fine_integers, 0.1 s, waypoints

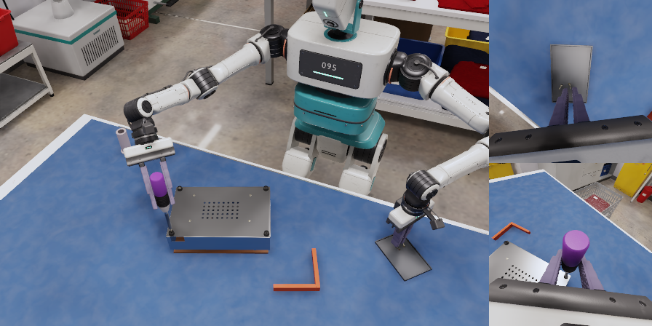R 747 -229 249, 48 53 -71, 74 -67 0, 36. L 418 357 39, -3 -4 -100, 88 -48 -1, 10. Base. Camera 1268 360 1111, -61 -38 -70, -49 87 -5
74686,-22872,24852,-24172,-10752,-10070,3579,41841,35652,3918,26825,15923,-801,1000,0,0,0

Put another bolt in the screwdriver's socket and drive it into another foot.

74710,-22942,24760,-24194,-10751,-10044,36,41863,35643,3967,26833,15892,-767,1000,-7,9,-1
